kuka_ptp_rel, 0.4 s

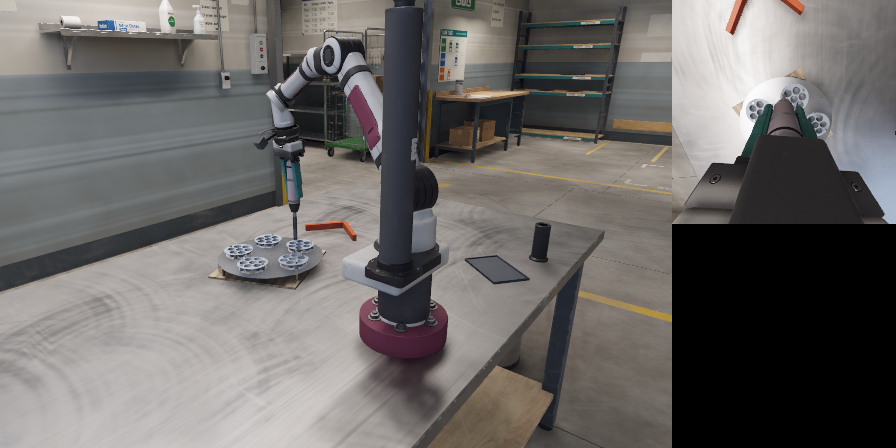R joints 16 36 80 -29 75 68, 442 -154 179, -2 -12 -99, -98 19 0, 32. Camera -425 704 510, 61 -72 -33, -77 -64 -1

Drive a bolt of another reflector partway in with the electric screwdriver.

GRIP(0.0)
